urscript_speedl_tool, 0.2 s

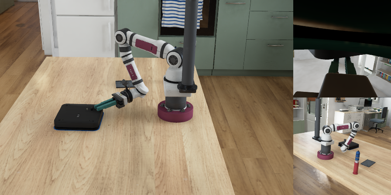R -218 843 1769, -82 13 -55, 56 0 -83, 14. Camera 893, 0 41 91, 100 -1 0

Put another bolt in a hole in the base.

speedl(in_tool([0.000, 0.000, 0.000, 0.00, 0.00, 0.00]), a=5)
rq_move(187)
